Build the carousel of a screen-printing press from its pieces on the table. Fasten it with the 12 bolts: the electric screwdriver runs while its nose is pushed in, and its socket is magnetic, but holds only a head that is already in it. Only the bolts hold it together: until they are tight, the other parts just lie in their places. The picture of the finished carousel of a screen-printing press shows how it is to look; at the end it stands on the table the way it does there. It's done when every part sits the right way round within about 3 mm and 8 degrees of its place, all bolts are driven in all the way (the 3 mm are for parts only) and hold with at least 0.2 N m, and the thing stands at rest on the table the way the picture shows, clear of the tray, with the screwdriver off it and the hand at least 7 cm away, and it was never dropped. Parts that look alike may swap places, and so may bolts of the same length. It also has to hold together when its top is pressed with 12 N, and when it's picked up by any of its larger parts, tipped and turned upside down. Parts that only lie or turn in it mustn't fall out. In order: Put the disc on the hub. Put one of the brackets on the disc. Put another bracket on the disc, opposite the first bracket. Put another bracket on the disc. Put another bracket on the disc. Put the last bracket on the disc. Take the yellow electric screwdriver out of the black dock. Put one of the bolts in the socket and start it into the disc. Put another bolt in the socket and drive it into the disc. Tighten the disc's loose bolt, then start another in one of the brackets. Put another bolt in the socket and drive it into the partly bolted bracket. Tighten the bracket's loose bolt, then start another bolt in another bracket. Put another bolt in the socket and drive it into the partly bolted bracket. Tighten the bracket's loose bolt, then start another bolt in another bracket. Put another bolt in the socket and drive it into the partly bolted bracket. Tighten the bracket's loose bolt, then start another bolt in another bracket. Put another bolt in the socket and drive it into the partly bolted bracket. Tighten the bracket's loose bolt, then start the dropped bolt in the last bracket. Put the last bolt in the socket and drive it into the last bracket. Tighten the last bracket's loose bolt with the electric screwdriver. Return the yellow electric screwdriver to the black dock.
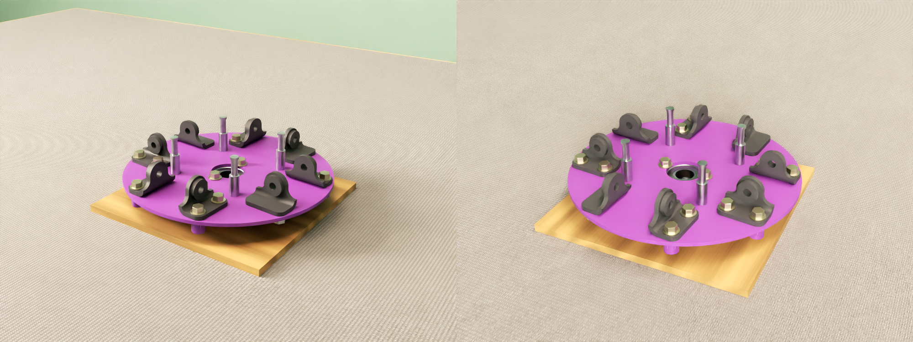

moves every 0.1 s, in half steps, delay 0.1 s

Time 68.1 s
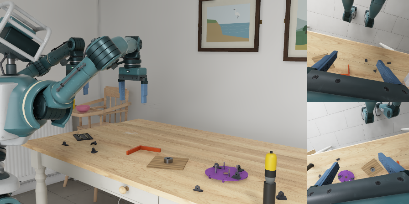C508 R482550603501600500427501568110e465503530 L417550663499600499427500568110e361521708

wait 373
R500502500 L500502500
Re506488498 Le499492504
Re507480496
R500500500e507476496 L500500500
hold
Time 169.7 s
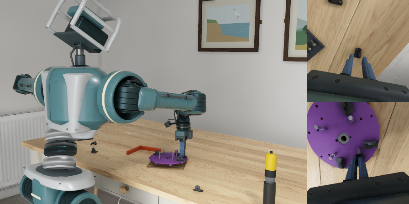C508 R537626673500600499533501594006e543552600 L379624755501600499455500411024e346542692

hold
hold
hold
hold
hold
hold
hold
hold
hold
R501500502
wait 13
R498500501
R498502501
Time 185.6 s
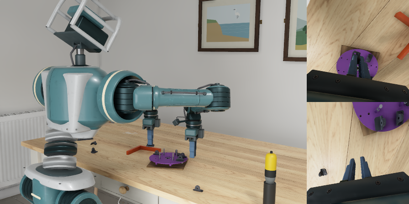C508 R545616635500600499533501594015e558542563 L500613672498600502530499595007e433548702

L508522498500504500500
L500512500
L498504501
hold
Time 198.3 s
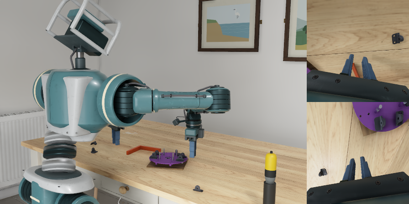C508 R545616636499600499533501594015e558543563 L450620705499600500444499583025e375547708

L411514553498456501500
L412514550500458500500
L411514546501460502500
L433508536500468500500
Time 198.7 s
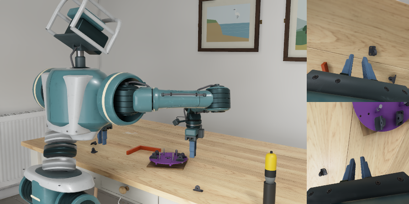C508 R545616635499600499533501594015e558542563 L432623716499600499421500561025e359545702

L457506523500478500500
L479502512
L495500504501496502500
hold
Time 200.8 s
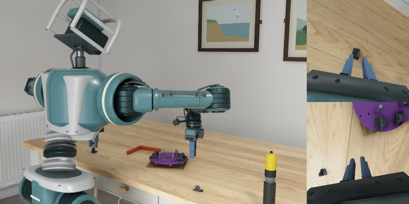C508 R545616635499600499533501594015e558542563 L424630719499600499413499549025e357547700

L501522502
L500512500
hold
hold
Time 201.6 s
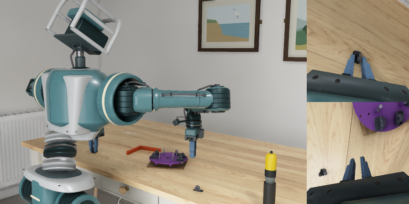C508 R545616635499600499533501594015e558542563 L424634719499600499413499549007e358548701

hold
hold
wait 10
L500494500
L500480500
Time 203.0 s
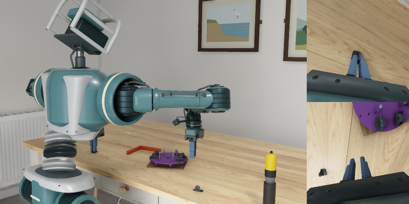C508 R545616635499600499533501594015e558542563 L424633719499600499413499549007e358548701

L499464498
L501452498500504500500
L511450495500512500500
L532462489500530500500
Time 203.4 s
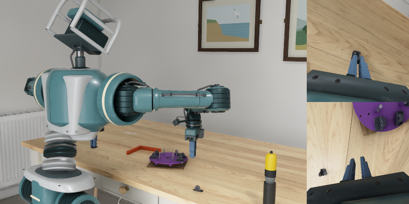C508 R545616635499600499533501594015e558542563 L426623719499600499416499555007e356546700

L553476483500546500500
L567486479500556500500
L573490477500562500500
L573490479500564500500
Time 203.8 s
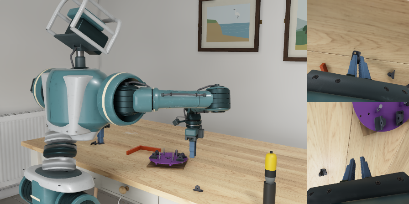C508 R545616635500600499533501594015e558542563 L439620714498600500447499585007e366547705

L571490480500562500500
L573490479499562498500e567496522
L576490476499564498500
L573492477500564500500
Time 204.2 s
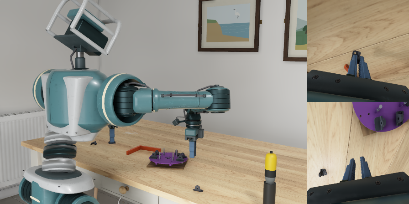C508 R545616635499600499533501594015e558543563 L455618709499600500491500600007e380546709

L572494475500564500500
L572494475500564500500
L572490475499562498500
L570490476499562498500
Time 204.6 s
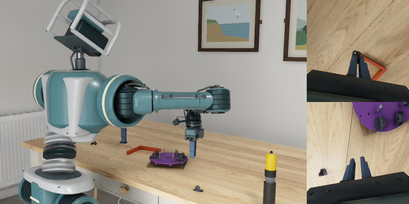C508 R545616635499600499533501594015e558543563 L468617705499600500531500595007e395547711

L571494478502564499500
L572494482502564499500e571494494
L572492483500564500500
L571494480499564498500
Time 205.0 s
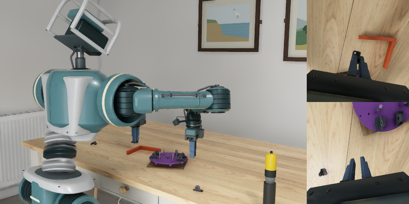C508 R545616635500600499533501594015e558542563 L485615701499600501575500566007e410546710

R500502500 L572496475501564498500
L573492477502564499500
L571492478502562499500
L573492477500562500500e569494472
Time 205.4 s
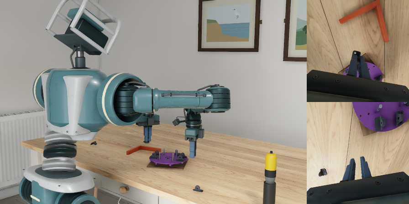C508 R545616636500600499533501594015e558542563 L498614696500600501595500530007e425547706

L573492477500564500500
L574488477501564498500
L568494476501560498500
L557500480502552499500
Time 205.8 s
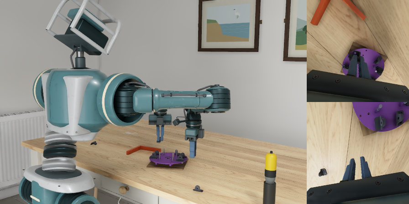C508 R545616636500600499533501594015e558543563 L515612691501600501598500480007e440547698

L543510483500540500500
L521522494499520498500
L506524498
L498516501
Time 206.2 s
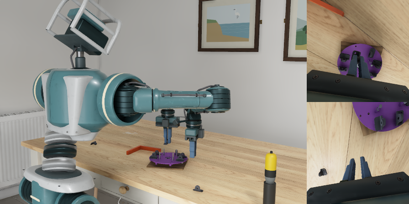C508 R545616636500600499533501594015e558543563 L519616690501600501594499467007e445550694

hold
L500500500
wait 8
L500500500501500502500
hold
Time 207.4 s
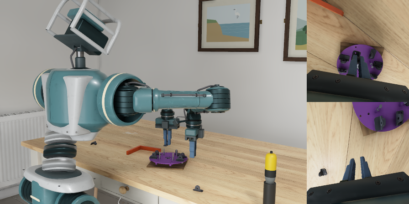C508 R545616636499600499533501594015e558543563 L519616690501600501594499467007e445550694

hold
hold
hold
L501508502
L500522506
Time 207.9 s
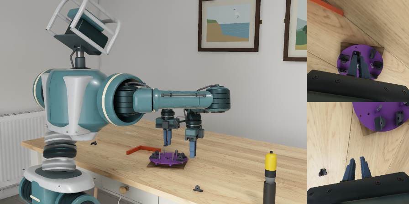C508 R545616636499600499533501594015e558543563 L519617690501600501594500467007e446550694

L500530506e501510498
L501532502
L502528499
L500524500
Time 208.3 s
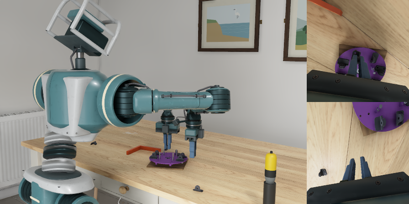C508 R545616636499600499533501594015e558543563 L519624691501600501594500467007e446553693

L499516502
L498510501
L500506500
L502506499
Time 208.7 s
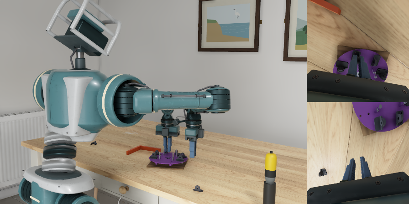C508 R545616636499600499533501594015e558543563 L519626691501600501594500467007e446555692

L502504499
hold
hold
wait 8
L500500500500500500515
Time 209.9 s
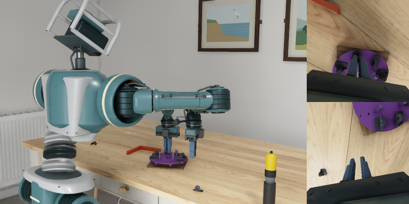C508 R545616636499600499533501594015e558543563 L519626691501600501594500467007e447555692

L500500500500500500509
hold
hold
hold
